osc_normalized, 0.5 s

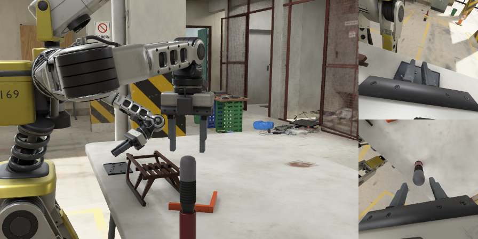R 312 -345 249, 0 0 -100, 87 -50 0, 56. L 263 347 73, -86 -11 -50, -13 99 -1, 17. Base. Camera 22 -1134 447, 32 93 -16, 95 -32 0

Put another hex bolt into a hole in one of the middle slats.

[0.000, 0.000, 0.000, 0.000, 0.000, 0.000, -0.02, 0.002, 0.008, -0.222, -0.001, 0.051, -0.060, 0.69, 0.000, 0.000, 0.000]
